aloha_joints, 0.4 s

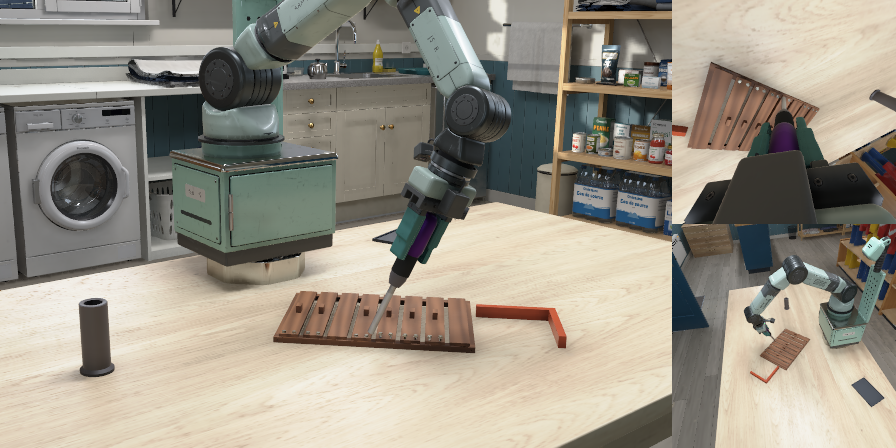R joints -16 51 -14 89 -4 58 13, 478 -28 914, -28 -28 -92, -2 -95 30, 35. Camera 1345 -840 1243, -77 59 -24, 61 79 1
[-0.279, 0.898, -0.243, 1.558, -0.076, 1.016, 0.222, 0.37]

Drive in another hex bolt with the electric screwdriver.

[-0.159, 0.724, -0.178, 1.799, -0.006, 0.747, 0.099, 0.00]
